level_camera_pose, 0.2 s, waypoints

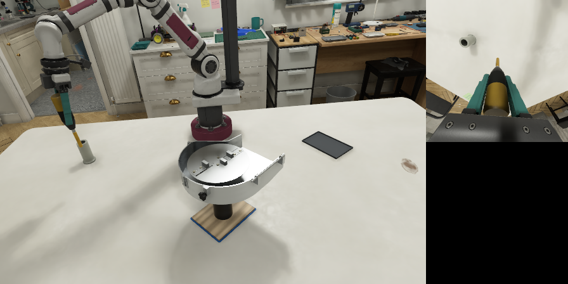R -471 361 723, -15 98 -12, 67 1 -74, 36. Camera 613, -5 56 83, 100 9 0
R382590431485598488567501426036

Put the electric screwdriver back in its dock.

R375593443482598492550502413000
